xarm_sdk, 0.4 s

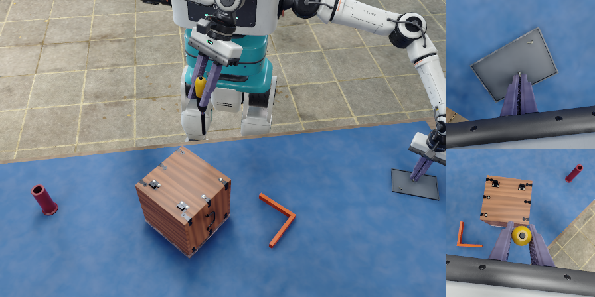R 451 -6 390, 39 -24 -89, -54 -84 0, 30. L 308 692 15, 0 0 -100, -39 -92 0, 3. Base. Camera 1166 181 1091, -62 -11 -78, -17 98 1
right.set_servo_cartesian([451.0, -5.7, 390.2, -179.9, -27.1, -32.4])
right.set_gripper_position(198)
left.set_servo_cartesian([307.7, 692.3, 15.0, 179.8, -0.2, -22.8])
left.set_gripper_position(17)
base.move(0.0, 0.0, 0.0)

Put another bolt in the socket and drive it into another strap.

right.set_servo_cartesian([450.9, -5.2, 390.8, -180.0, -27.1, -32.4])
right.set_gripper_position(0)
left.set_servo_cartesian([308.0, 691.6, 17.0, 179.5, -0.3, -22.8])
left.set_gripper_position(3)
base.move(0.1, 0.0, 0.0)
